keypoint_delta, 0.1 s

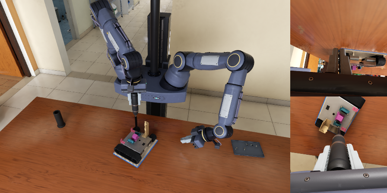R -59 643 764, 0 100 0, -100 0 -1, 32. L 188 860 706, -68 66 31, -41 0 -91, 2. Base. Camera 915, -1 62 78, 100 1 0

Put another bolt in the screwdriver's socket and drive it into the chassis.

R499491501472499499535499500 L500500500502500504498500496
